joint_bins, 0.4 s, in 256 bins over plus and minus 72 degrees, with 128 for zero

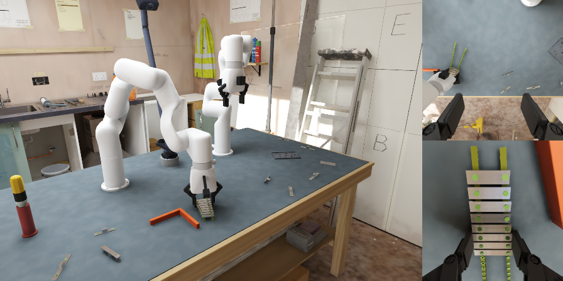R joints 58 23 -31 129 21 33 -140, 477 -121 26, 0 0 -100, -48 -88 0, 61. L joints 62 -25 -23 115 -10 88 -139, 364 145 374, 0 0 -100, 0 100 0, 89. Camera 1304 -710 613, -75 58 -31, 61 79 -2

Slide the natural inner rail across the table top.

119 133 131 120 128 131 116 149 128 128 128 128 128 128 128 255
